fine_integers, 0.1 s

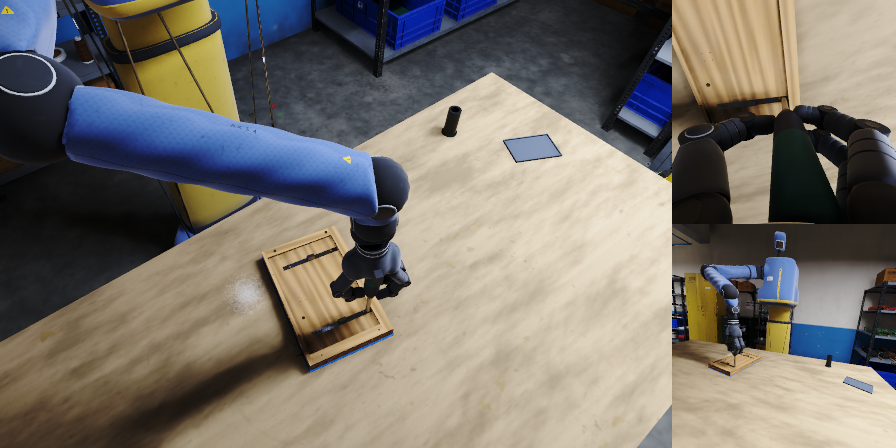R 810 -19 117, 1 4 -100, 39 92 4, 16, tips 0 -20 156, 15 19 159, -15 19 158. Base. Camera 1115 -348 954, -47 37 -80, 61 79 1
80987,-1944,11737,6255,30770,638,1601,0,-1964,15646,1517,1914,15881,-1517,1860,15802,0,0,0

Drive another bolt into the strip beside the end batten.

81004,-1908,11318,6252,30745,662,104,0,-749,14950,1517,1005,15478,-1517,855,15292,-1,-6,-5
